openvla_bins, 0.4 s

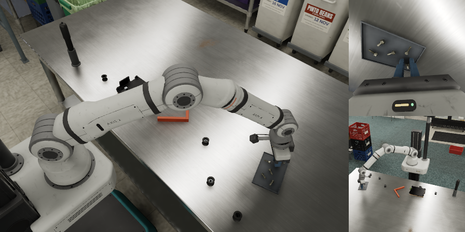R 380 167 1045, 18 65 74, 2 -75 66, 14. Base. Camera 923, -1 -66 -75

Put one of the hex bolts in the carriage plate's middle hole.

128 129 130 128 128 128 33 128 128 128
